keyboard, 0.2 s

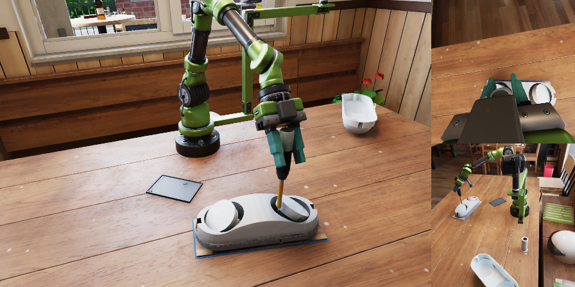R 138 330 515, 16 78 -60, -95 -3 -30, 35. Camera 556, -2 49 87, 100 5 0

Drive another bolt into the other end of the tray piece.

> a1 f9 s1 x35
